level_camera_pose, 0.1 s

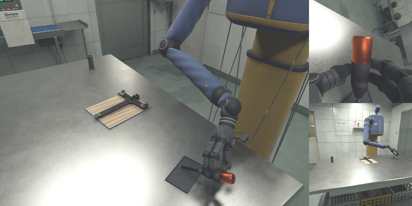R 213 594 471, -33 56 -76, -65 -72 -25, 27, tips 0 -26 176, 15 24 178, -15 24 178. Base. Camera 669, 0 54 84, 100 0 0
R553649368467556424435428475027t500500500i500500500m500500500 B500500500

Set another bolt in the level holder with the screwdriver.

R553649369467556424435428475012t500520492i500484495m500485494
